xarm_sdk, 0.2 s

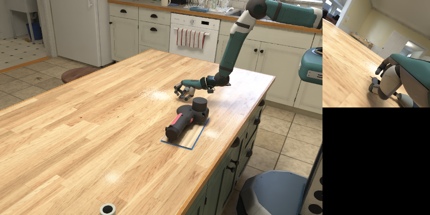R 657 230 19, 43 28 -86, 87 13 47, 4, tips 18 33 106, 18 61 107, 6 43 74. Base. Camera 78 1395 653, 45 -76 -47, -85 -52 4
arm.set_servo_cartesian([657.0, 230.3, 19.3, 151.2, -10.7, 104.4])
arm.set_gripper_position(32)
arm.move_thumb(17.9, 33.2, 106.1)
arm.move_index(18.2, 60.5, 107.5)
arm.move_middle(6.2, 43.2, 73.8)
base.move(0.0, 0.0, 0.0)

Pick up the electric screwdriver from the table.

arm.set_servo_cartesian([656.7, 230.1, 19.1, 151.3, -10.8, 104.4])
arm.move_index(18.2, 60.3, 107.4)
arm.move_middle(6.1, 43.3, 74.2)
